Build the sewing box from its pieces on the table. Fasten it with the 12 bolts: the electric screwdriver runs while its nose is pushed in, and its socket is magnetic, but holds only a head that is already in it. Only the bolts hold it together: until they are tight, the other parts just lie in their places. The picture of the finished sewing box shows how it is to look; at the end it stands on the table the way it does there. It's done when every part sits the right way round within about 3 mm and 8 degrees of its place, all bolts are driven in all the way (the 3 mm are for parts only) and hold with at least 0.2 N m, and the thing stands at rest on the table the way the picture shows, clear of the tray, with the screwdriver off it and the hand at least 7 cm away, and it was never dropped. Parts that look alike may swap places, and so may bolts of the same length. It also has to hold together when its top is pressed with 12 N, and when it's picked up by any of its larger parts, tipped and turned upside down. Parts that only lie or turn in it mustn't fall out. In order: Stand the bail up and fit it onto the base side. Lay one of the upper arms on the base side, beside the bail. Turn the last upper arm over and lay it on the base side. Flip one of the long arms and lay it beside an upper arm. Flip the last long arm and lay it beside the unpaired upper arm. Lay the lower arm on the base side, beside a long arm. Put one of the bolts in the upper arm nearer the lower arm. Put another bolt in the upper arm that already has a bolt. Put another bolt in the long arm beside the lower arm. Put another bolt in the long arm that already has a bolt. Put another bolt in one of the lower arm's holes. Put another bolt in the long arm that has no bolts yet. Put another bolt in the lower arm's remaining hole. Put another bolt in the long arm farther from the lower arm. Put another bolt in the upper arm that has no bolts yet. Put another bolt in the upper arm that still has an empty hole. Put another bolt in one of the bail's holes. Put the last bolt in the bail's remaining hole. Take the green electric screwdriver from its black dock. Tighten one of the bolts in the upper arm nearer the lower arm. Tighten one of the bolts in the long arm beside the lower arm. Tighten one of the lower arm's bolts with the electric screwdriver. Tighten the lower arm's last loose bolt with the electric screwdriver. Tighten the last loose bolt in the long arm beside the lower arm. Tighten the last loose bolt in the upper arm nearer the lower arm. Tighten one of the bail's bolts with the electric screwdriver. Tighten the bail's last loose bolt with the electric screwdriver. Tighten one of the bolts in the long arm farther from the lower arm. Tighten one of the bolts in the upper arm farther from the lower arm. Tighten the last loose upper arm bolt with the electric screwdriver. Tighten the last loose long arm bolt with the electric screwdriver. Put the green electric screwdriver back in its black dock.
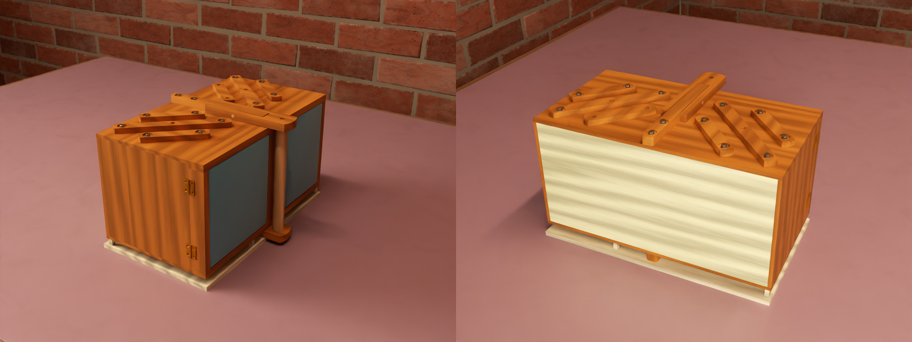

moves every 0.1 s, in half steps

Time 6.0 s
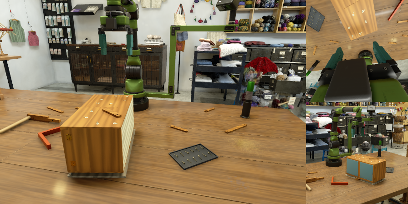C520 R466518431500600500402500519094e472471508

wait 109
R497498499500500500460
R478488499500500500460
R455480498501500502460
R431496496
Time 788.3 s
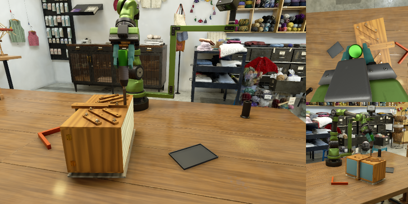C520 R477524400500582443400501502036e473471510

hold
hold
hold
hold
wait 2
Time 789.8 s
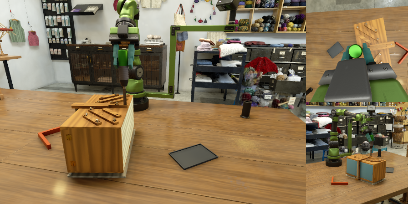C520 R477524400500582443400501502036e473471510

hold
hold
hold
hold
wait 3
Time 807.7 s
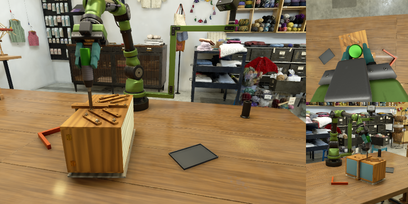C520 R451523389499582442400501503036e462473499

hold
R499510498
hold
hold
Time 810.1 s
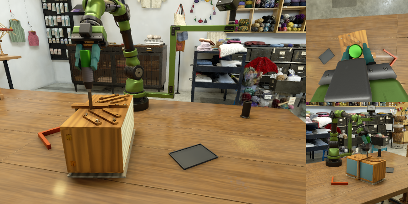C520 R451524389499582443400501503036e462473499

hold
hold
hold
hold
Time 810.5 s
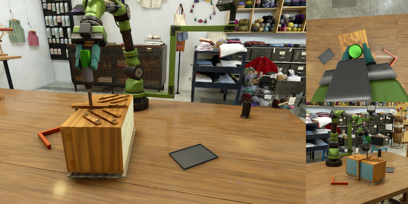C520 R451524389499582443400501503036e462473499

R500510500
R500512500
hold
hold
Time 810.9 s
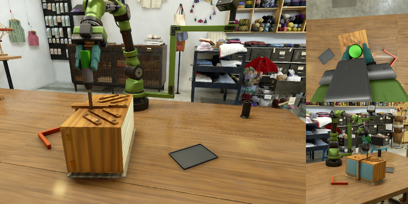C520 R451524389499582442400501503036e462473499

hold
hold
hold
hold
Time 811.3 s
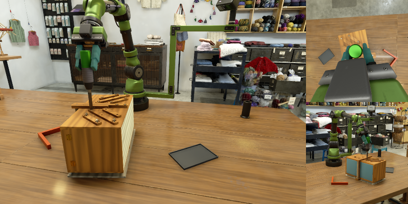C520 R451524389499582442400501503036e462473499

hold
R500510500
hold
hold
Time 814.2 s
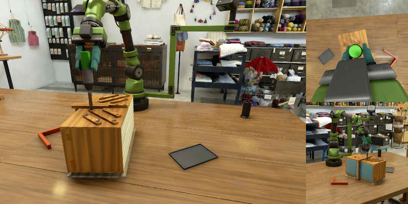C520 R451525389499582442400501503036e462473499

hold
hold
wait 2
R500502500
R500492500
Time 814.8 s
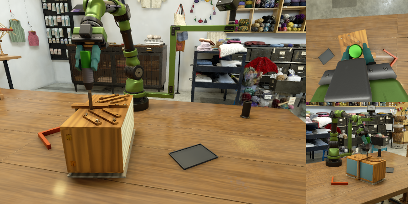C520 R451525389499582442400501503036e462473499

R501486502
R501482502
R499470491
R499460475
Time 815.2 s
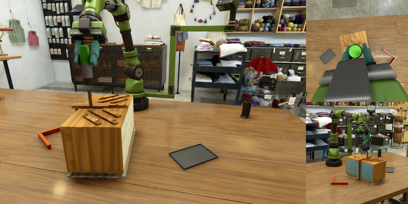C520 R451520388499582443400502503036e461474498

R500462461
R500474452498502501500
R499492454
R500508468
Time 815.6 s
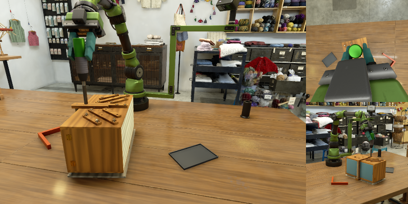C520 R451516380499582443400501504036e458477489

R500512484
hold
hold
R500498500
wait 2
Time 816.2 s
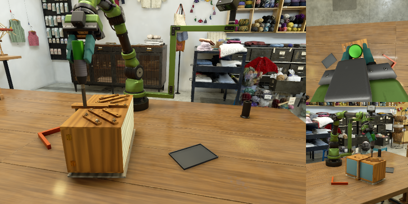C520 R451517377499582443400501504036e457478487

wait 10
R500500500
R503508501
R504518500
R503518501
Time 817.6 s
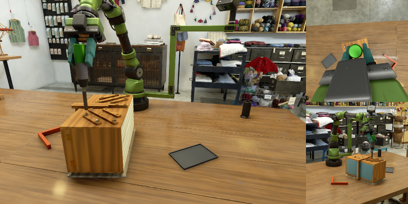C520 R451519377499582442400501504036e457478488

R500514500
R500510500
R500506500
R498504501
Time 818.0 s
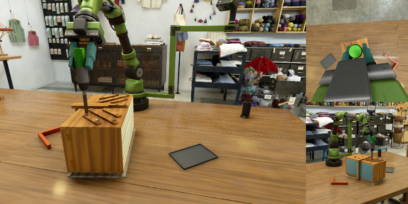C520 R451522377499582442400501504036e457478488

R497502502
R497502502
hold
R498502501
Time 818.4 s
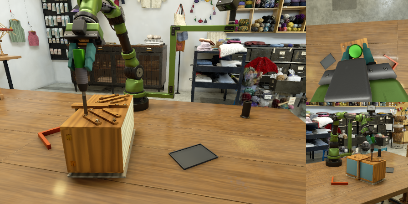C520 R451523378499582442400501504036e457478488

R498504501
R500506500
R500510500
hold
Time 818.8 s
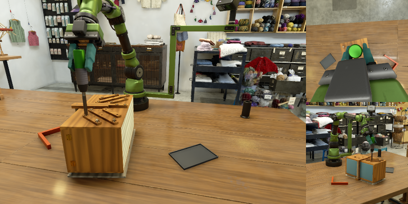C520 R451523378499582442400501504036e457478488

R500510500
hold
hold
hold
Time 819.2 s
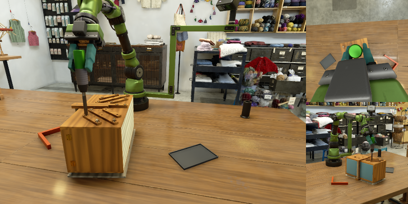C520 R451523378499581442400501504036e457478488

hold
hold
hold
hold
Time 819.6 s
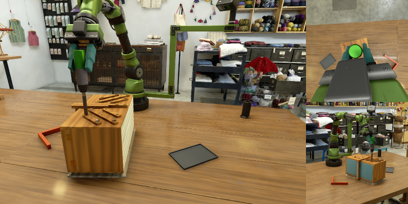C520 R451523378499581442400501504036e457478488

hold
hold
hold
R500510500
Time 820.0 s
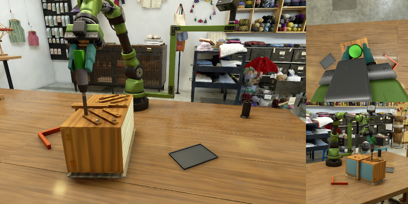C520 R451523378499581442400501504036e457478488

hold
hold
hold
hold
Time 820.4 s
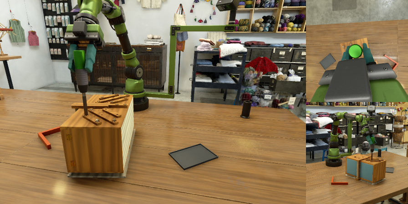C520 R451524378499581442400501504036e457478488

R500510500
hold
hold
hold
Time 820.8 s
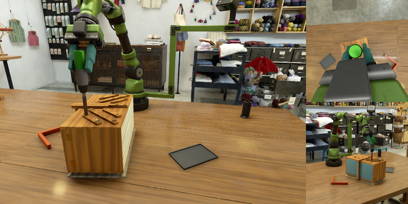C520 R451524378499581442400501504036e457478488

R500510500
hold
hold
hold
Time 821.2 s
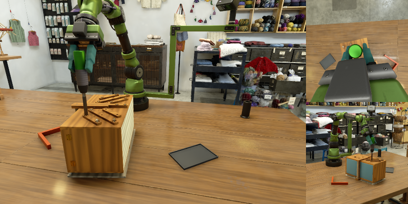C520 R451524378499581442400501504036e457478488

hold
hold
hold
R500510500
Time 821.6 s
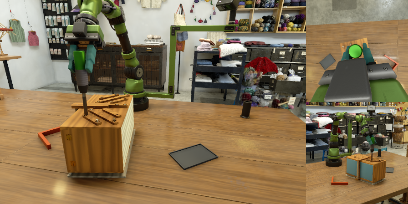C520 R451524378499581442400501504036e457478488

R500512500
hold
hold
hold
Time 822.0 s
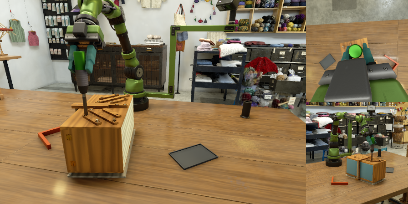C520 R451524378499581442400501504036e457478488

hold
hold
R500510500
hold
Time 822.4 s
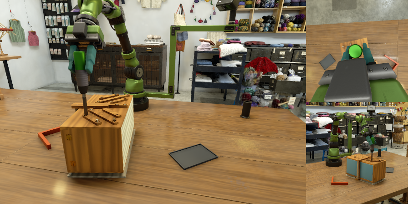C520 R451524378499581442400501504036e457478488

hold
R499510498
hold
R500510500
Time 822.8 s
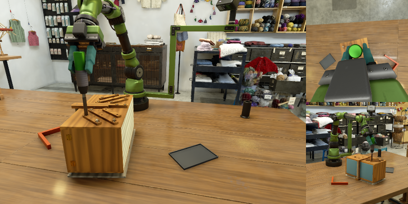C520 R451524377499582442400501504036e457478488

hold
R500510500
hold
hold
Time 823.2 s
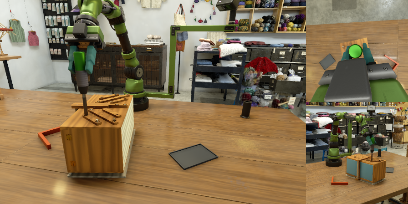C520 R451525378499581442400501504036e457478488

R500510500
hold
hold
R500510500
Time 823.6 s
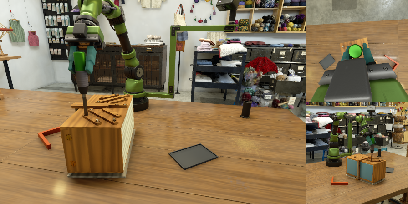C520 R451525378499581442400501504036e457478488

hold
hold
hold
hold
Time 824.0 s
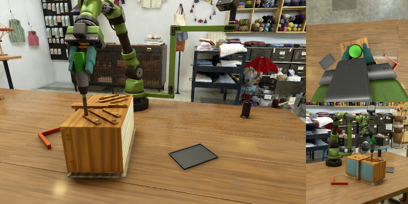C520 R451525378499581442400501504036e457478488

R499510498
hold
R500510500
hold
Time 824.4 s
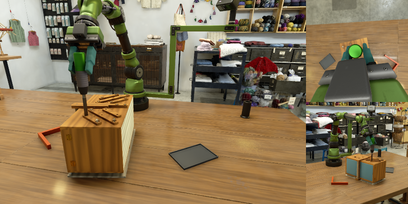C520 R451525378499581442400501504036e457478488

R500510500
hold
hold
hold
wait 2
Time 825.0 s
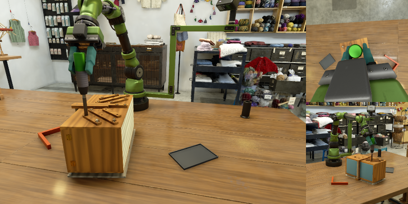C520 R451525378499581442400501504036e457478488

hold
hold
hold
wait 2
R500502500
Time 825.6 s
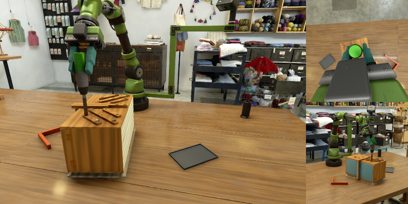C520 R451525378499581442400501504036e457478488

R500492500
R500486500
R500482500
R507470496
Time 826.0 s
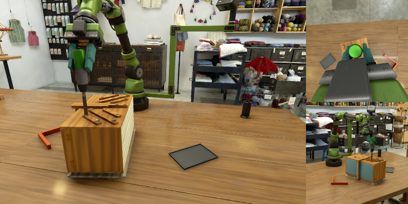C520 R451523378499582443400501504036e457478488

R515460487
R526460473
R537468465
R541482463
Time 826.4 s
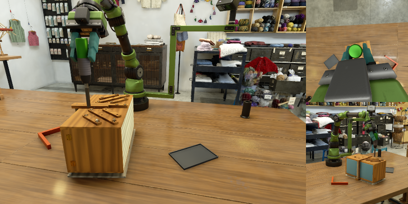C520 R456515372499582443400501504036e458480482

R537496465500502500500
R524510474
R514516485
R506512494
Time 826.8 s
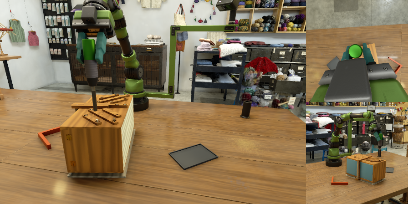C520 R462516367498582443400501505036e460483476

hold
hold
R500498500
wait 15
R500502500
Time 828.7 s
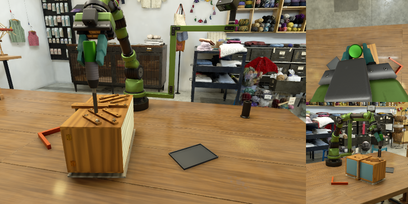C520 R462517367498582443400501505036e460483476

R501512497
R500518496
R498518497
R499512498
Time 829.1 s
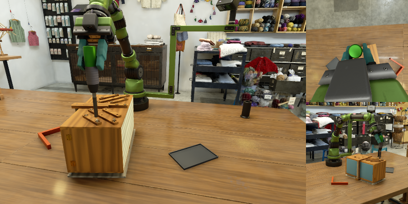C520 R462521366498582443400501505035e460484475

R500508500
R501506502
hold
R502502503
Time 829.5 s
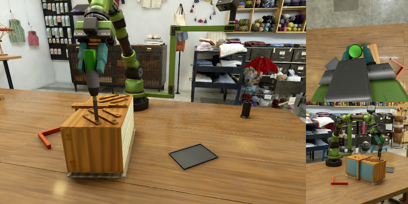C520 R462522366498582443400501505035e460484476

hold
R500500504
R499502503
R501504502
